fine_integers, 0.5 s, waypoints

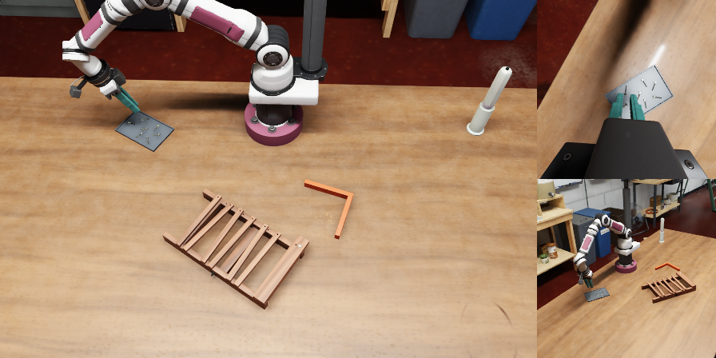R 10 -399 73, -14 31 -94, 91 41 0, 12. Camera 903 62 1084, -55 -5 -84, -6 100 -3
981,-39879,7263,-15430,-23853,-2711,1213

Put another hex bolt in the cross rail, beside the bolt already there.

662,-39326,1766,-13486,-20825,-5210,1213
